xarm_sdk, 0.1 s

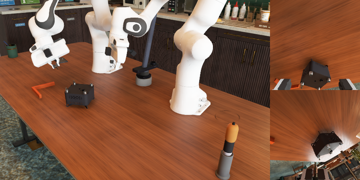R 452 -223 921, -3 64 -77, -81 44 39, 8. L 256 40 955, 16 -7 -99, 38 93 0, 80. Camera 975 980 1368, -61 -66 -43, -74 67 1
right.set_servo_cartesian([452.2, -223.4, 921.5, 153.0, 30.4, -132.7])
right.set_gripper_position(89)
left.set_servo_cartesian([255.8, 40.4, 954.8, -179.9, 9.8, 157.9])
left.set_gripper_position(847)

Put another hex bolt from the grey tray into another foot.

right.set_servo_cartesian([432.1, -184.0, 921.0, 158.7, 33.7, -122.9])
right.set_gripper_position(68)
left.set_servo_cartesian([256.0, 40.3, 954.7, -179.9, 9.9, 157.9])
